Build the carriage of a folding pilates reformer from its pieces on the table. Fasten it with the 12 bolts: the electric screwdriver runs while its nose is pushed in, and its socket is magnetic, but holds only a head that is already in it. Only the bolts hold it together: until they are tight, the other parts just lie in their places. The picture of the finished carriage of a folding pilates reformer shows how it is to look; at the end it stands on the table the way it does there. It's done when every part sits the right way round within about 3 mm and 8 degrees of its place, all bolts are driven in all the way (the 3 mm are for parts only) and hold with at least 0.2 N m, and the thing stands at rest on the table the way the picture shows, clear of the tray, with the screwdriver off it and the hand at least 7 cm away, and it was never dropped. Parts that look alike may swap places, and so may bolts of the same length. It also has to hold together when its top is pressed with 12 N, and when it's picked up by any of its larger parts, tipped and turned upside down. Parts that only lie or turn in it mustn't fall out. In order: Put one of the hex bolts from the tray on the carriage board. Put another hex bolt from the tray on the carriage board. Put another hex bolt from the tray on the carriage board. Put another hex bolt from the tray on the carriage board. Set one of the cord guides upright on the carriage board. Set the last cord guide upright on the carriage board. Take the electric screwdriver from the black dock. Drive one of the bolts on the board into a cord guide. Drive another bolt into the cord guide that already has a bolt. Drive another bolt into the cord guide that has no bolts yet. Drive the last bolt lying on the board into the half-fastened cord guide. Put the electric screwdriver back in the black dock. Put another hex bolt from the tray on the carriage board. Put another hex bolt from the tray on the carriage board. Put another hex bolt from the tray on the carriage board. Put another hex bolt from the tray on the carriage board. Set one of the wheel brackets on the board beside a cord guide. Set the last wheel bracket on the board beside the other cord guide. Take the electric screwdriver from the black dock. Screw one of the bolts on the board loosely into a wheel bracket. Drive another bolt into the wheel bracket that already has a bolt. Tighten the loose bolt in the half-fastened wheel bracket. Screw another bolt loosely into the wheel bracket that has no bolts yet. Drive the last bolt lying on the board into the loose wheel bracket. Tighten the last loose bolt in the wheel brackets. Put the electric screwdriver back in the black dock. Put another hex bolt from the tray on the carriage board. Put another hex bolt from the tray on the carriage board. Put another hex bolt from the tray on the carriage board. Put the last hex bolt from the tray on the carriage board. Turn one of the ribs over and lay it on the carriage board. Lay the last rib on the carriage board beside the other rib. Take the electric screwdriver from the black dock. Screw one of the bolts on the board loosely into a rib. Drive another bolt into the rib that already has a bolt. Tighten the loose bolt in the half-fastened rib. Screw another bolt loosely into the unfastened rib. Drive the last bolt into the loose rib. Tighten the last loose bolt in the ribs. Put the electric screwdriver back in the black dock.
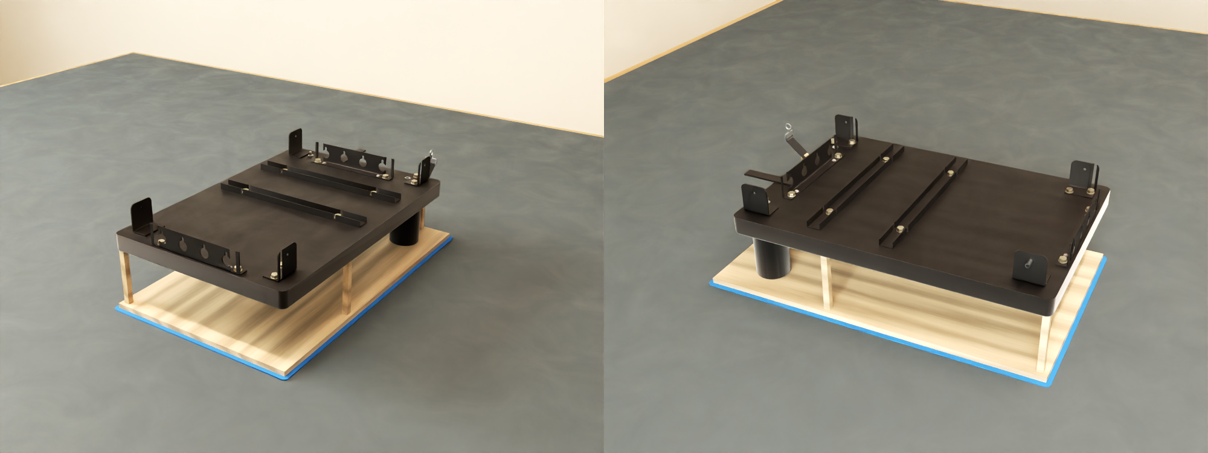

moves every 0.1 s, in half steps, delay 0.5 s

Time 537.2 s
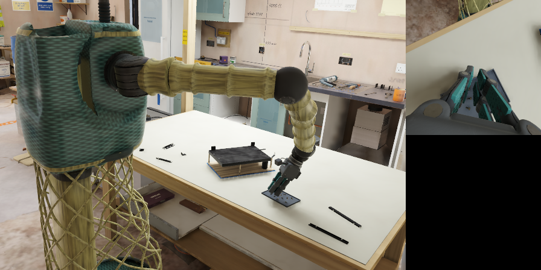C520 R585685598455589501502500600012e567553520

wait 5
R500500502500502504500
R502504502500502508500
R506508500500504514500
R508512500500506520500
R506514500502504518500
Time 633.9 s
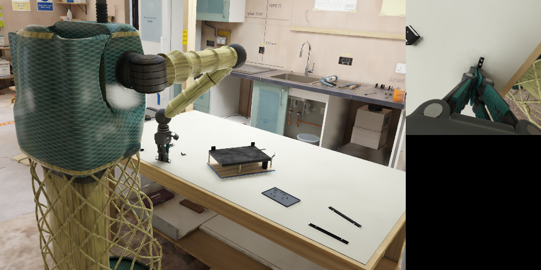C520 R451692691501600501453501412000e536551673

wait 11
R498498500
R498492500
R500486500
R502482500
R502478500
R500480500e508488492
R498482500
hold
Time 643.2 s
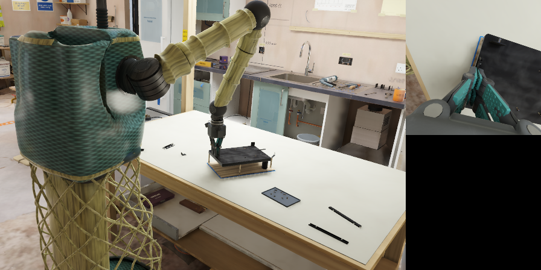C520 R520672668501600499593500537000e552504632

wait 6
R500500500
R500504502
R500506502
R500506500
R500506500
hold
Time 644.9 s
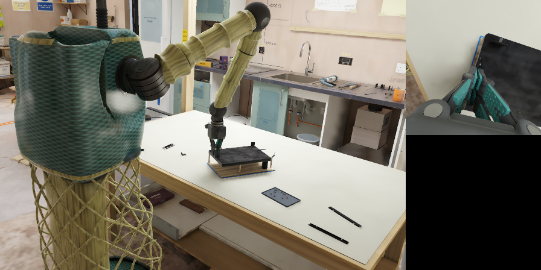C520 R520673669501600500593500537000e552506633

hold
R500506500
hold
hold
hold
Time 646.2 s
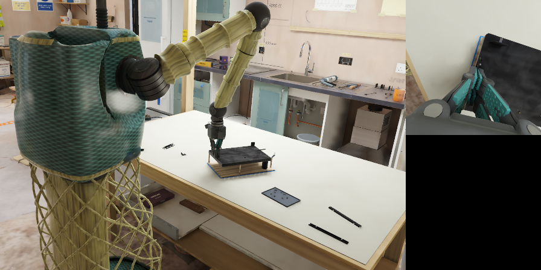C520 R520673669501600500593499537000e552506633

R498498500
R496490502
R498486500
R502486498
R502488500500496500500
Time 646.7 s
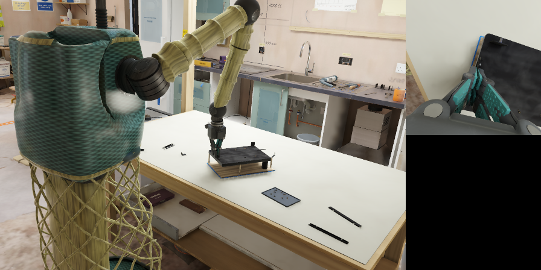C520 R521674668500600501593500537021e543501642

R500490502500488500500
R500492502500482500500
R500498500500482500500
R500500500500486500500
hold
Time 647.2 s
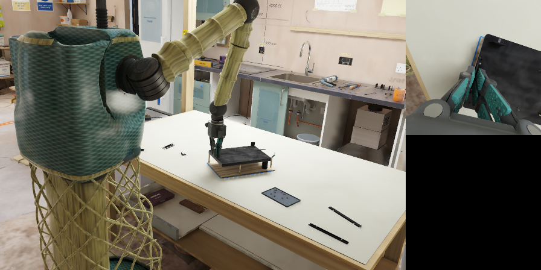C520 R521671668500600500593500537008e541497642

R500500500
R500500500500504500500
hold
R500500500500504500500
R498500500500506500500
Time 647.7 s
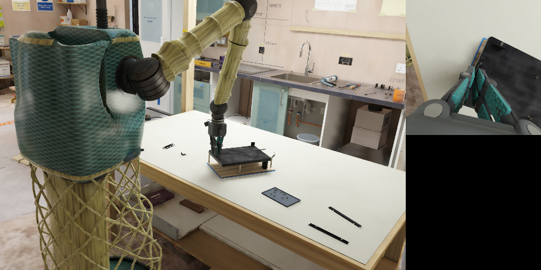C520 R521670669500600500587500549008e539496643

hold
R500500500500504500500
R500500500498506500500
hold
R498498500500504500500
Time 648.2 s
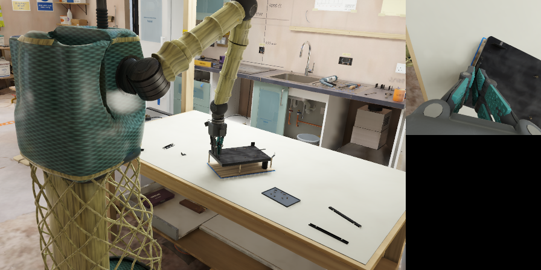C520 R521670669500600500588500547008e540496642

R500498500500506500500
Re506502496
R500500500500504500500
R500500500500504498500
R500500500500504498500
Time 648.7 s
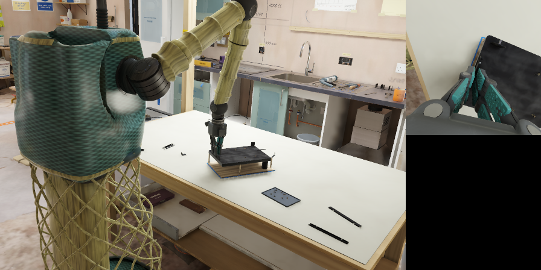C520 R521670669500600499590500543008e539496643

R498500500500506500500
hold
R500502500
R498504500500500500510
R496504500
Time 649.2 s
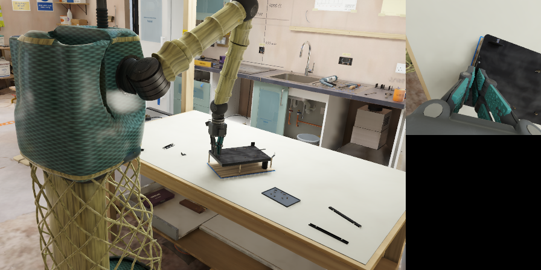C520 R521670669500600499592500539008e540496642

hold
R498502498
hold
R500500500
hold
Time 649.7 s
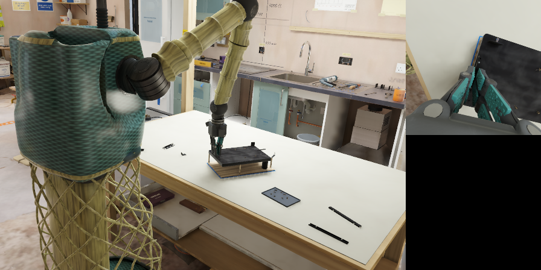C520 R521671669500600499593500537019e540497642

hold
hold
hold
hold
hold
hold
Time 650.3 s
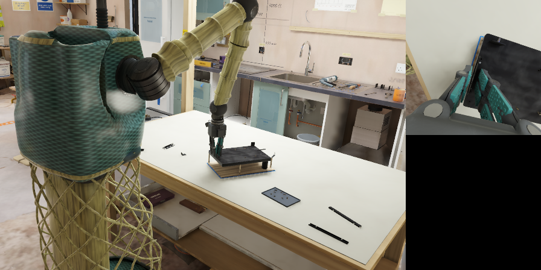C520 R521671668500600499593500537018e541497643

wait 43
R498496500
R498492500
R500488500
R500482500
R498478500
R498478500
R498482498
R498488498
R500492500
R500496502
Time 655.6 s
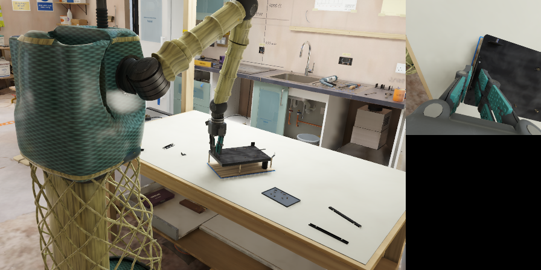C520 R521668668500600500593500537018e539494641

hold
hold
hold
hold
hold
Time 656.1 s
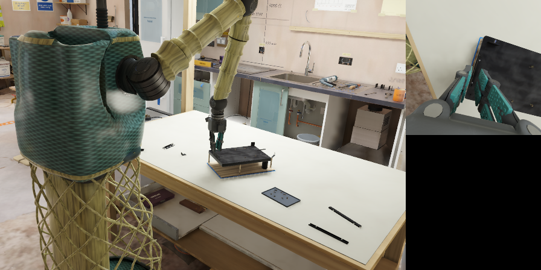C520 R520664668500600500593500537018e539491638

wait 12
Re506502494
Re526512476
Re545522457
Re551526449
Re551530449
Re549532449
Re547536449
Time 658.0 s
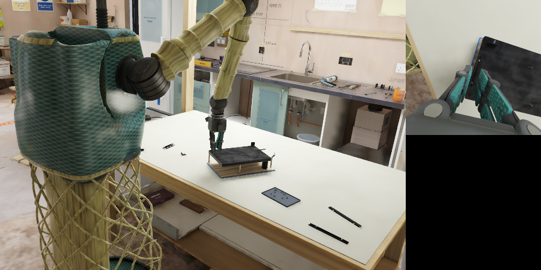C520 R520664668500600499593500537018e542492636

Re547538449
Re545540449
Re541540451
Re539542453
Re537544454
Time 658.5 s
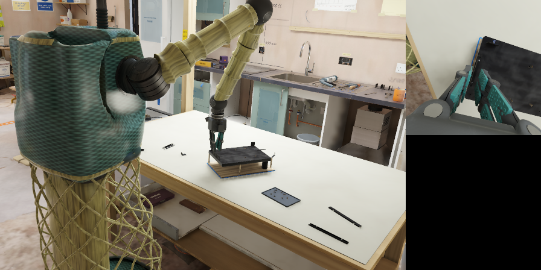C520 R520664668500600499593500537018e555501622

Re535546454
Re524536466
hold
hold
hold
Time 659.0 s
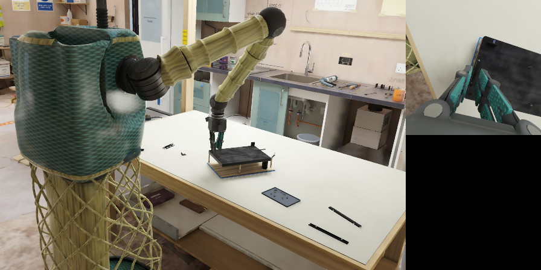C520 R520664668500600499593500537018e566512609

hold
hold
hold
hold
hold
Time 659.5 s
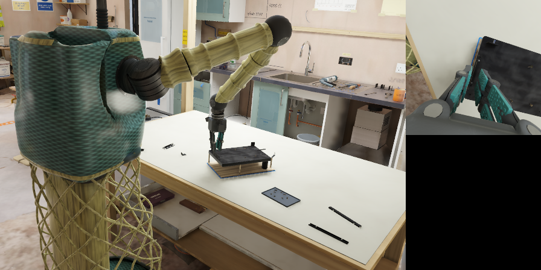C520 R520664668500600500593500537018e569517604

hold
hold
R500498500
R500494500
R500492500
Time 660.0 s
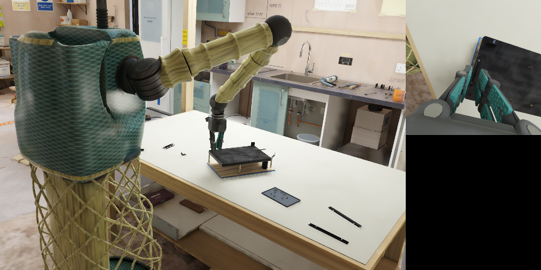C520 R520664668500600500593500537018e569517604

R498492502500502500500
R496490504500504500500
R492492508500512500500
R484496514500526500500
R478500522500538500505
R472504530500546500500
R468506532500552500497e494516538
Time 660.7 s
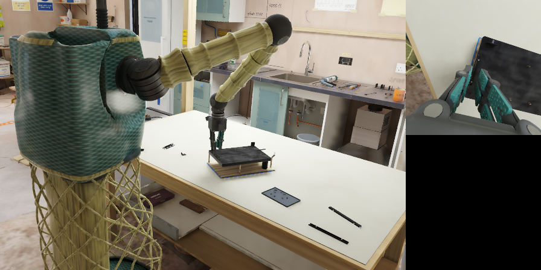C520 R520662669500600500593500536018e569516604

R468508530500554500500
R468508532502556500500
R468508532502556500500
R466508534500556500500
R466510534500556500500
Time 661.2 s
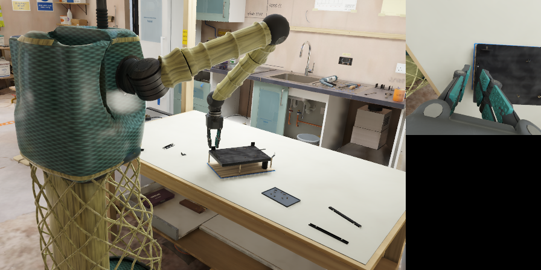C520 R515662675500600500600500504023e567517612

R466508534502554500503
R468506532502554500500e492518534
R468506532500556500500
R468508532500556500500
R466508532502554500500
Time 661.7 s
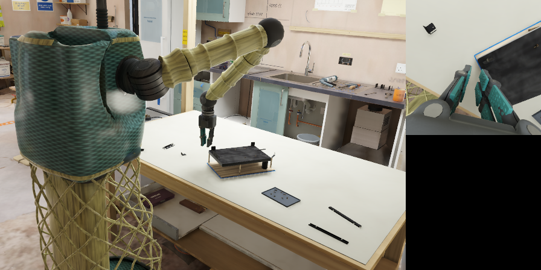C520 R506665684500600500588499452020e564521624

R468504532502554500500
R468506532500554500503
R468508534500556500500
R466508534502556502500
R466508532502554502500
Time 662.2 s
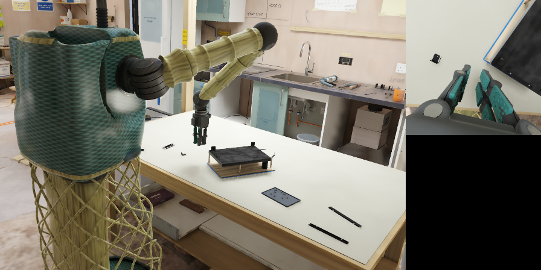C520 R498667693501600500551499414023e560526635

R468508532500554500500
R468506530500554500500
R470508530500556500505
R470508532500556500500
R468508532502554500500e480520530
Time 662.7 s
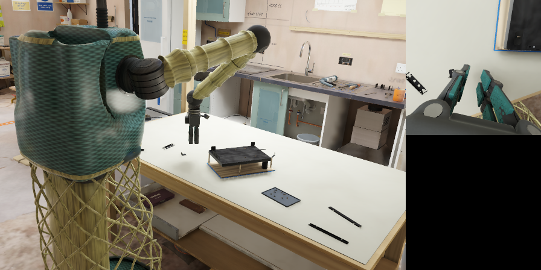C520 R489669702500600500501500400026e555530645

R468508534502554500497
R468508532500554500500
R468506534500554500500
R468508532500556500500
R468506532502556500500
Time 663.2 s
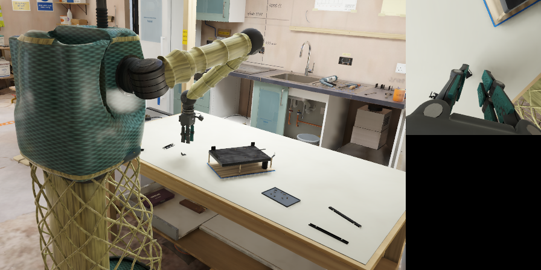C520 R481671711500600500450500414031e549534655

R468506532502554500500
R466506532500554500500
R466508530500556500504
R466508532500556500500
R468506532500554500496
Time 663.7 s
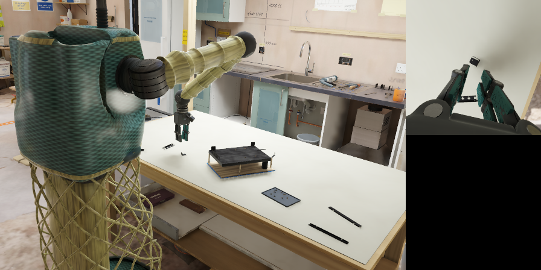C520 R472673721500600500413500451028e542538664

R466506532500554500500
R468508532502554500500
R468510532502554500500
R474510528500546500500
R480514520500536500500
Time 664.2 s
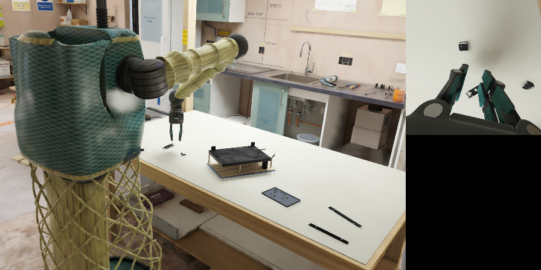C520 R463675730500600500400500502032e534541672

R486516512500524500500
R492514508502514500500
R498508504
hold
hold
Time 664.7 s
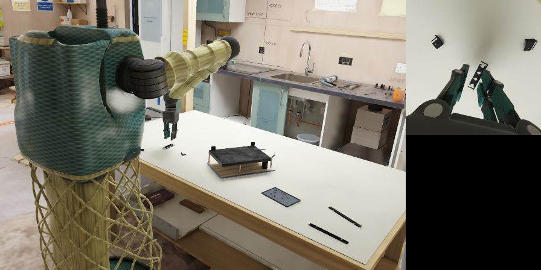C520 R455678738500600500413500548029e527544679

hold
hold
hold
hold
hold
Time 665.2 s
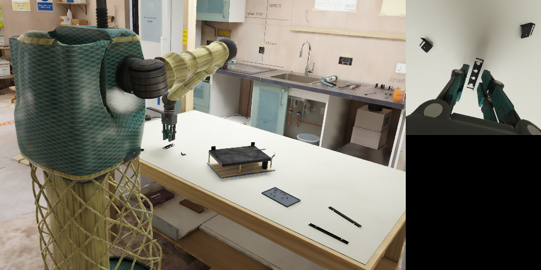C520 R454681740500600501417499556029e525546680

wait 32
R500502500
R502506502
R504512504
R506522506
R508532508500502500500
R506534508
R504528506
R504518502500500498500
R502510500
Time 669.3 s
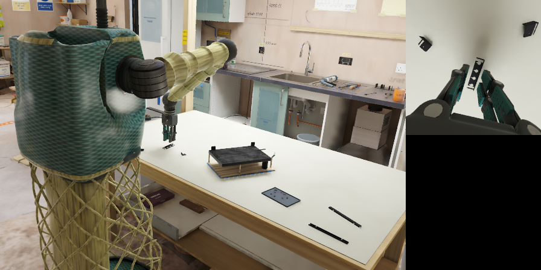C520 R455683741500600501417499556029e525548680

R500504500
hold
hold
hold
R500500500
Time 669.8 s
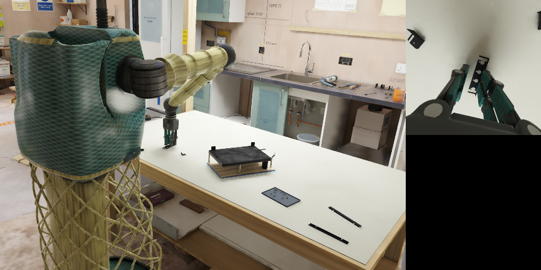C520 R456690742500600500418500557029e524553682

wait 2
R500502498
hold
R498504500
R496506502
R494506502
R496504502
R496504502
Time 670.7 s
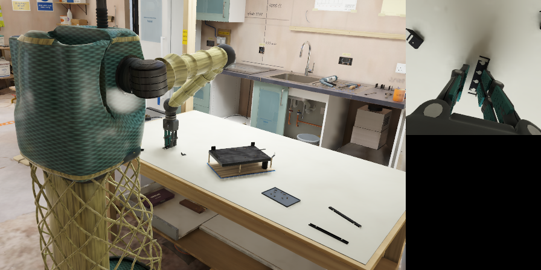C520 R456691742500600500418500557029e524553682

R496504502
R496506502
R496504502
R496504500
R498504500
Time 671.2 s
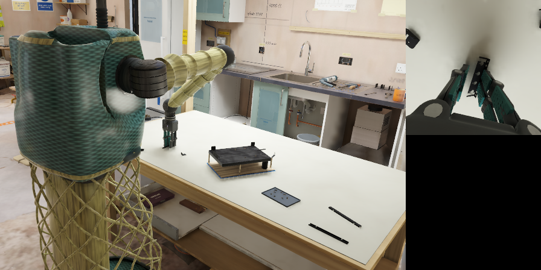C520 R455692742500600500418500557029e523554683

hold
R498500502500500500495
R496500502
R494500502500500500494
R494498504
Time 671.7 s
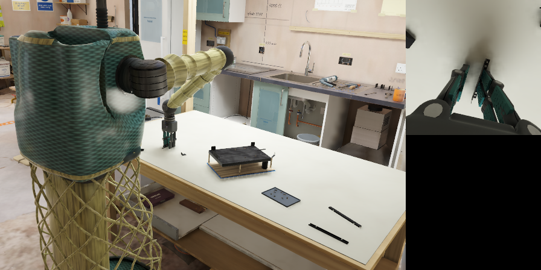C520 R454693743500600500418500557029e522555683

R494500504500500500494
R492500504
R492500504
R494498502
R498496502
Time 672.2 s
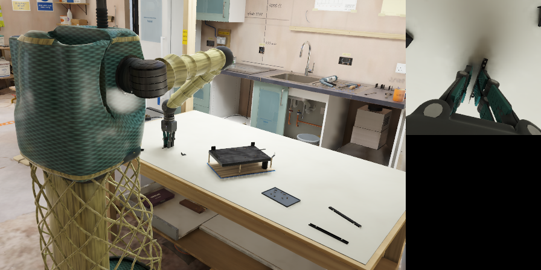C520 R453693743500600500418500557017e522556684

hold
hold
R498500500500500500503
hold
R500500500500500500497
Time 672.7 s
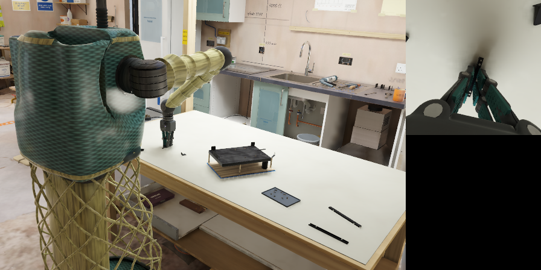C520 R452693744500600500418500557010e520556684

hold
hold
hold
hold
hold
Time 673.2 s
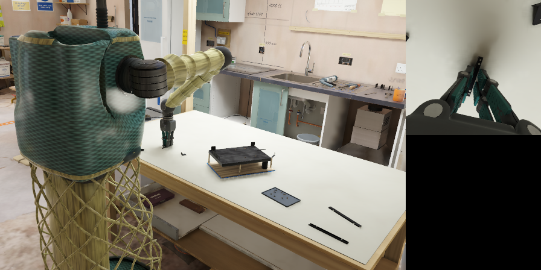C520 R452692745500600500418500557013e520556684

hold
hold
R500500500500500500494
hold
hold
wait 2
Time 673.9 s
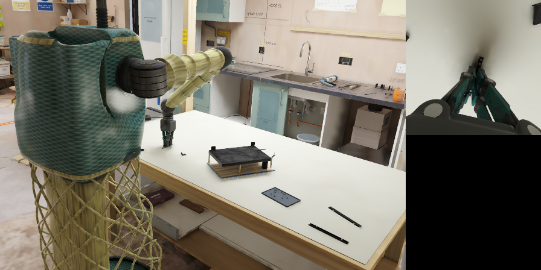C520 R452692745500600500418500557006e520556684

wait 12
R498496500
R498494500
R500486498
R500476498
R502470498
R506466498
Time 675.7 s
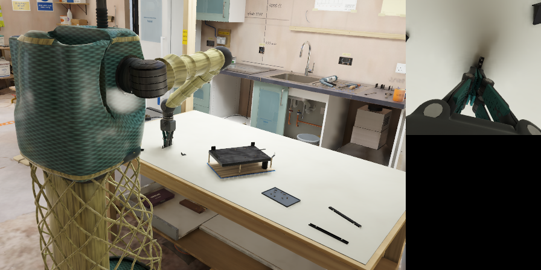C520 R452692745500600500418500557000e520556684

R518468492500496500500
R536470484500490500500
R560476475500486500500
R580482467498484500500
R590484463498482500500
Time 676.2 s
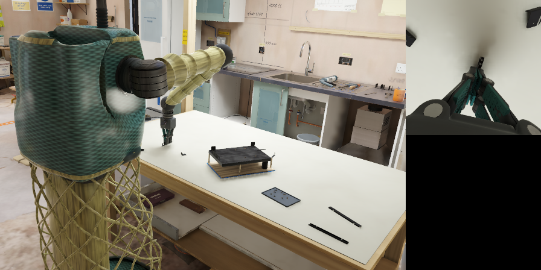C520 R452687744500600500418500557000e522551683

R592480465498480500500
R592480465500480500500
R590480463500480500500
R590482463500480500500
R592486463498480500500
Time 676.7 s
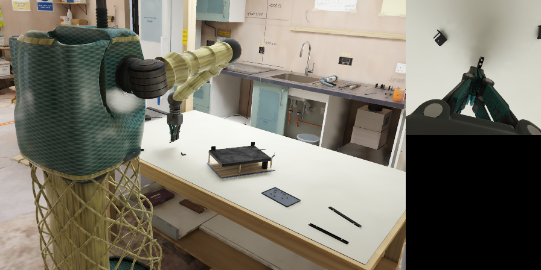C520 R467680738500600500412500547000e536544672

R592486465498480498500
R590484465500480498500
R588484465500480500500
R590484463500480500500
R594486463498480500500
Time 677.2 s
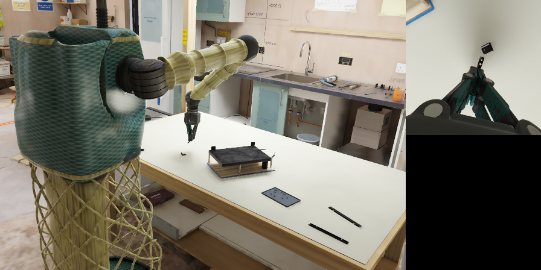C520 R493675727500600501404500529000e552539653

R594488463498480500500
R594488463500480498500
R594486463500480498500
R592482463500480500500
R592480465500480500500
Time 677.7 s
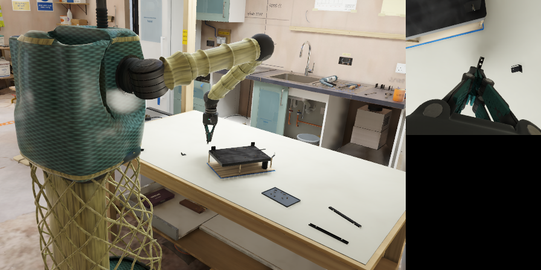C520 R518671717500600501400500509000e564536633

R592482465500480498500
R592486463498480498500e521508432
R592486461498480500500
R588486463500480500500
R582490467500482498500
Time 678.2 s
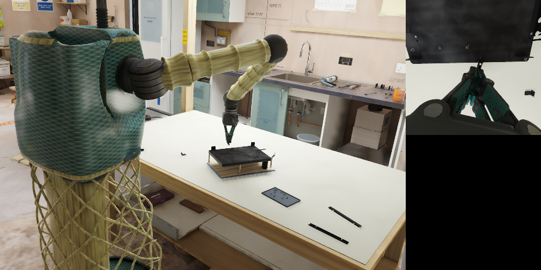C520 R544667706500600500401500490000e573536612

R570502473500484498500
R552512481500488498500
R528522490500492500500
R514524494
R504518498
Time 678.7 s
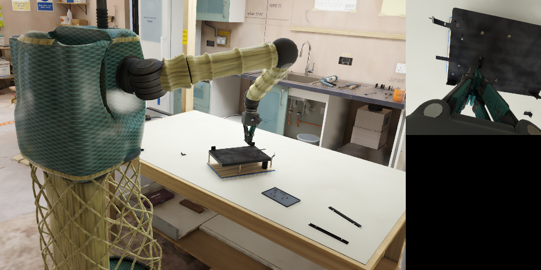C520 R569663695500600500404500471000e577538595

R500508500500500498500
hold
hold
hold
hold
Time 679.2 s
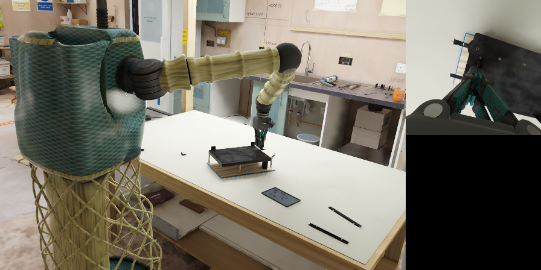C520 R580667691500600500407500463000e578542592

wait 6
R498500500
R498504502
R498508502
R498510500
R498510500
R496510500
